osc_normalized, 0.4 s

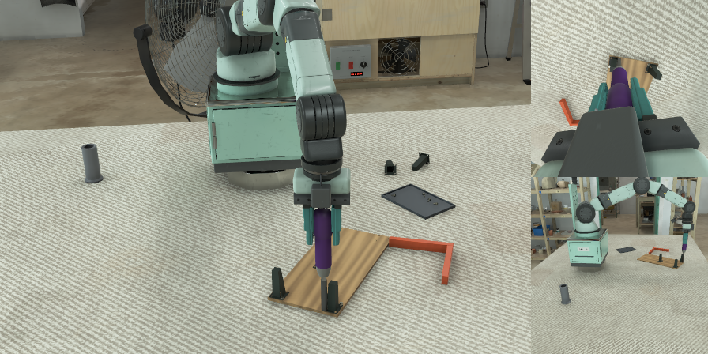R 628 96 165, 0 0 -100, -14 -99 0, 35. Camera 1819 -7 840, -91 0 -42, 3 100 -4

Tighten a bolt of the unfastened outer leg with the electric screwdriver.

[0.000, 0.000, 0.000, 0.000, 0.000, 0.000, 0.47]
